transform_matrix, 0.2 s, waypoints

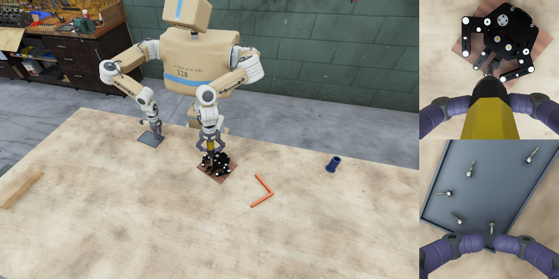R 324 -178 20, 0 0 -100, -97 -25 1, 7, tips 0 -12 130, 0 11 131. L 473 204 171, 1 -1 -100, -26 97 -1, 28, tips 0 23 130, 0 -21 130. Base. Camera 1049 408 916, -64 -23 -73, -29 96 -5
right matrix: 0.251 -0.968 -0.005 0.324 -0.968 -0.251 -0.002 -0.178 0.001 0.005 -1.000 0.020; gripper: 0.007; thumb: 0.000 -0.012 0.130; index: 0.000 0.011 0.131
left matrix: -0.966 -0.259 0.005 0.473 -0.259 0.966 -0.006 0.204 -0.004 -0.007 -1.000 0.171; gripper: 0.028; thumb: 0.000 0.023 0.130; index: 0.000 -0.021 0.130
base: 0.000 0.000 0.000

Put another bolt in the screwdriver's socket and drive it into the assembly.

right matrix: 0.251 -0.968 0.003 0.324 -0.968 -0.251 -0.002 -0.178 0.002 -0.002 -1.000 0.020; index: 0.000 0.012 0.131
left matrix: -0.966 -0.259 0.007 0.476 -0.259 0.966 0.002 0.213 -0.008 0.000 -1.000 0.165; gripper: 0.013; thumb: 0.000 0.007 0.121; index: 0.000 0.002 0.117
